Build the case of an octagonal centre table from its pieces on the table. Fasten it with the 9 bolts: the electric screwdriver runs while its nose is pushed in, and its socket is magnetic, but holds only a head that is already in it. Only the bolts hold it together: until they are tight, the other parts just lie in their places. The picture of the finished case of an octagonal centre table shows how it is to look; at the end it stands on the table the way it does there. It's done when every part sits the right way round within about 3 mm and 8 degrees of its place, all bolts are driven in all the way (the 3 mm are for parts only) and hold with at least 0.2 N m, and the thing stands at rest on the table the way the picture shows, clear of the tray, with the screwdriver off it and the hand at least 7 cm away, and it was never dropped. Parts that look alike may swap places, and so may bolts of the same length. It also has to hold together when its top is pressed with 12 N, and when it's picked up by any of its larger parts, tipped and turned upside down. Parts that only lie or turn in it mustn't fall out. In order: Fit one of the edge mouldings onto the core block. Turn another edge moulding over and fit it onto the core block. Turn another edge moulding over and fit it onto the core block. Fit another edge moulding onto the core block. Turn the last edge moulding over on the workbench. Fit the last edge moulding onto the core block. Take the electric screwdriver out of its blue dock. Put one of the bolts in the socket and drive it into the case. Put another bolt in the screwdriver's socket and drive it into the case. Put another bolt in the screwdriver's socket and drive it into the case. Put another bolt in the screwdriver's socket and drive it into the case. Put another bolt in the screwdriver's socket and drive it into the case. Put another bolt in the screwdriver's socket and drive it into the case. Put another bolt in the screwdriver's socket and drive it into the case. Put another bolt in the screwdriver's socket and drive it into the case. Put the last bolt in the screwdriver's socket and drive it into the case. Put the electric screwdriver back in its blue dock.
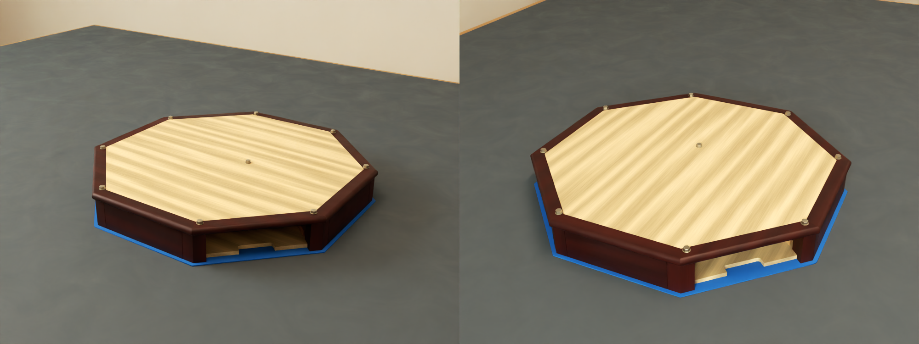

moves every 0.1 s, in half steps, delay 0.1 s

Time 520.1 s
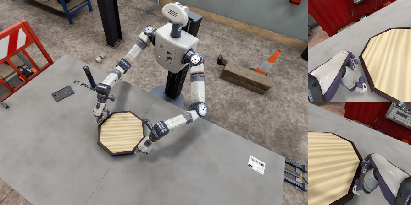C557 R423753372524596483440501420029t516517607i516578607m506544574r490541566l479539559e447729478 L485755324476596516560501580030t516484607i516423608m506456574r490460566l479461560e582727379

L505516503502504501500
L506516502502504501500
hold
hold
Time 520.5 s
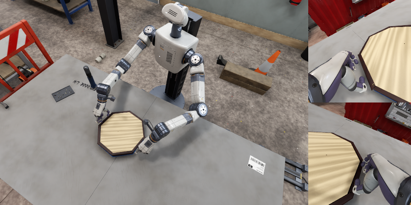C557 R423753372524596483440501420029t516517607i516578607m506544574r490541566l479539559e447729478 L486757325476596518561501579030t516484607i516423608m506456574r490460566l479461560e582728379

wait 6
L496500502
L491500506
L487500508
L486500510
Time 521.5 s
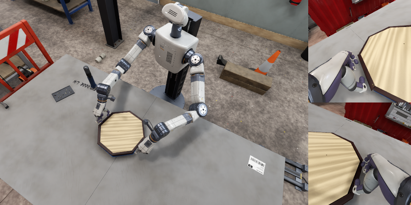C557 R423753372524596483440501420029t516517607i516578607m506544574r490541566l479539559e447729478 L485757325476596518561501579030t516484607i516423608m506456574r490460566l479461560e582728379

L488502511
L488502511
L490504508
hold
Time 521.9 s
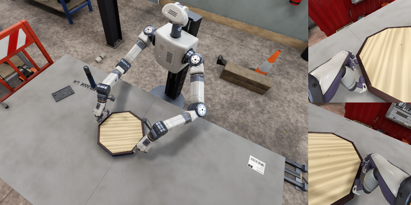C557 R423753372524596483440501420029t516517607i516578607m506544574r490541567l479539559e447729478 L483757327476596517561501579030t516484607i516422607m506456574r490460566l479461560e581728379

L497506501
L497508501
L496508502
L495510504
hold
Lt501500500
hold
Lt501500500
Li500500501
Lt502500500
hold
Le481528514
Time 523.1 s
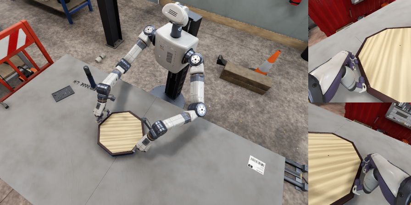C557 R423753372524596483440501420029t516517607i516578607m506544574r490541566l479539559e447729478 L482757328476596517561501579029t515483607i516423607m506456574r490460566l479461560e580728379

hold
hold
hold
Lt502500500
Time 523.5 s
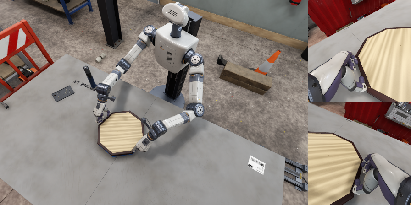C557 R423753372524596483440501420029t516517607i516578607m506544574r490541566l479539559e447729478 L482757328476596517561501579029t516483607i516423607m506456574r490460566l479461560e578732381

Li500499501
hold
hold
hold
Lt502501501
hold
Li500498501
hold
hold
Lt501502500i499498500
hold
hold
hold
hold
hold
hold
hold
Li500500501
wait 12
Li500500501
hold
hold
hold
hold
hold
hold
hold
hold
hold
hold
hold
Li499500500
hold
hold
hold
hold
hold
hold
hold
Li500501500
hold
hold
hold
hold
hold
Lt501501500i500499500
hold
hold
hold
hold
hold
hold
hold
